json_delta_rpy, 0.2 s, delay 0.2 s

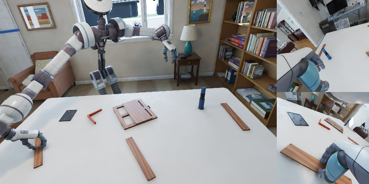R 422 -846 25, 0 1 -100, 26 97 1, 24, tips 22 39 152, 30 81 153, 6 86 154. L 660 246 335, 0 0 -100, -100 1 0, 45, tips 21 -25 153, 30 -91 155, 6 -91 154. Base. Camera 1423 -792 760, -66 57 -49, 68 72 -9

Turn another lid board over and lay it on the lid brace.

{"right": {"position": {"x": -0.4, "y": 0.4, "z": 14.6}, "grip": 0.08, "middle": {"middle_x": 0.4, "middle_y": -1.5, "middle_z": -0.5}}}
